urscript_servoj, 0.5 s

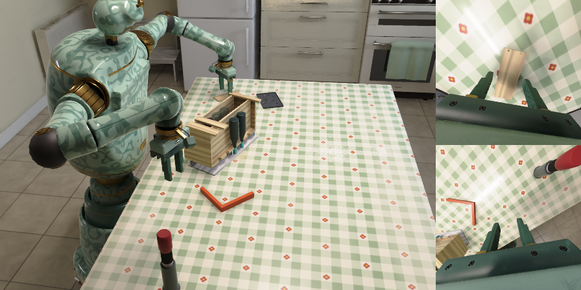R joints 140 78 -115 122 -117 120 25, 398 -369 1013, 0 0 -100, -39 -92 0, 36. L joints 76 94 -90 92 113 -76 61, 354 596 798, 0 -1 -100, -68 74 0, 63. Torso joints 255. Base. Camera 739 -1306 1723, -19 82 -54, 98 20 -4
servoj([2.4405, 1.3625, -2.0097, 2.1239, -2.0495, 2.0881, 0.4387]) # right
rq_move(171) # right
servoj([1.3182, 1.6455, -1.5695, 1.6018, 1.9691, -1.3246, 1.0657]) # left
rq_move(108) # left
set_torso([0.255])
set_base([0.000, 0.000, 0.0000])

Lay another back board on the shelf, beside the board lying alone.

servoj([2.4403, 1.3613, -2.0101, 2.1226, -2.0493, 2.0892, 0.4383]) # right
servoj([1.2783, 1.6154, -1.6028, 1.5752, 1.9378, -1.2326, 1.0360]) # left
set_base([0.000, 0.000, -0.0003])
